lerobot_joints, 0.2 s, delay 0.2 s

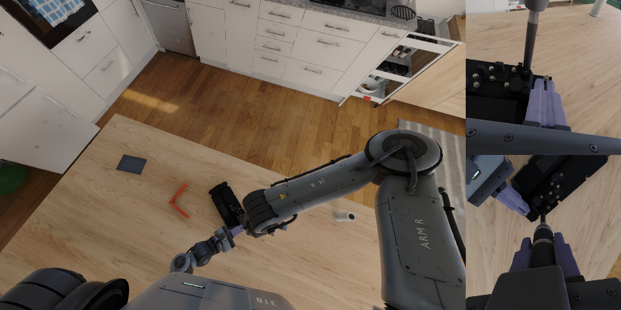R joints 89 11 -117 134 -69 -21 109, 225 -57 190, 2 4 -100, 99 17 3, 30. L joints -50 -6 -9 104 -37 -6 147, 180 -37 51, 56 -71 -43, -78 -62 0, 2. Torso joints 671. Base. Head 10 68. Camera 216 10 859, 37 7 -93, 18 -98 0
{"right_j1.pos": 88.7, "right_j2.pos": 11.0, "right_j3.pos": -117.0, "right_j4.pos": 133.7, "right_j5.pos": -69.1, "right_j6.pos": -21.4, "right_j7.pos": 109.4, "right_grip.pos": 32, "left_j1.pos": -49.8, "left_j2.pos": -6.0, "left_j3.pos": -8.9, "left_j4.pos": 103.8, "left_j5.pos": -37.2, "left_j6.pos": -6.4, "left_j7.pos": 146.8, "left_grip.pos": 2, "t1.pos": 671.2, "forward.pos": 0.0, "left.pos": 0.0, "turn_left.pos": 0.0, "pan.pos": 10.1, "tilt.pos": 67.9}

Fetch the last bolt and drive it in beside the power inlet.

{"right_j1.pos": 88.6, "right_j2.pos": 11.0, "right_j3.pos": -117.2, "right_j4.pos": 133.5, "right_j5.pos": -69.0, "right_j6.pos": -21.5, "right_j7.pos": 109.3, "right_grip.pos": 1, "left_j1.pos": -49.7, "left_j2.pos": -6.0, "left_j3.pos": -8.9, "left_j4.pos": 103.5, "left_j5.pos": -37.1, "left_j6.pos": -6.6, "left_j7.pos": 146.7, "left_grip.pos": 0, "t1.pos": 671.7, "forward.pos": 0.0, "left.pos": -0.1, "turn_left.pos": 0.0, "pan.pos": 10.3, "tilt.pos": 67.9}
